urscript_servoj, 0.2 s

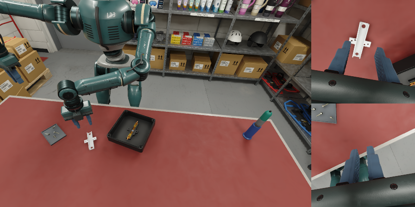R joints 123 66 -123 112 -79 83 57, 411 -322 256, 0 0 -100, -27 -96 -1, 14. L joints 69 4 -77 65 -113 90 -93, 516 -13 110, 0 0 -100, -48 88 0, 42. Torso joints 414. Base. Camera 900 328 677, -70 -2 -71, -7 100 5
servoj([2.1504, 1.1549, -2.1536, 1.9578, -1.3772, 1.4421, 1.0015]) # right
rq_move(221) # right
servoj([1.2054, 0.0728, -1.3479, 1.1285, -1.9791, 1.5790, -1.6306]) # left
rq_move(157) # left
set_torso([0.414])
set_base([0.000, 0.000, 0.0000])

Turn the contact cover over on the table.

servoj([1.1691, 0.0608, -1.3739, 1.0839, -1.9999, 1.5234, -1.6502]) # left
set_base([0.000, 0.000, 0.0001])
